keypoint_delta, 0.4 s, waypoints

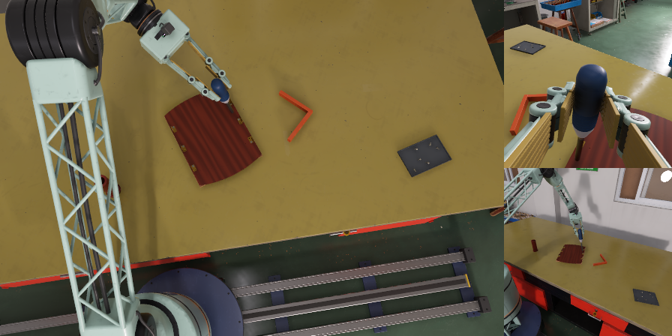R -104 1031 563, 72 41 -56, -66 15 -73, 35. Base. Camera 1235, -1 95 30, 100 1 0

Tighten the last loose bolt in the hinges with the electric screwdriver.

R523490536480522488492506500 B500500500
